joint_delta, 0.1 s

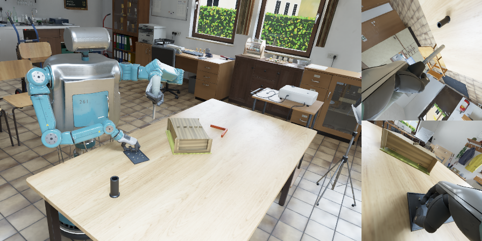R joints 31 3 -73 99 15 -60 31, 292 171 9, -14 21 -97, 62 78 8, 4, tips 17 33 107, 18 61 108, 6 43 74. L joints 98 48 -68 115 55 -58 -48, 604 153 433, 94 17 -28, -9 95 29, 0, tips 36 -65 102, 20 -35 74, 6 -36 73. Torso joints 289. Base. Camera 1502 -504 841, -70 59 -40, 61 79 10

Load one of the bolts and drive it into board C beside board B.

R497502499492500509499499t500500499i500500500m500500500 L502499501498506497499500t498491494i500493476m501494476 B500500500
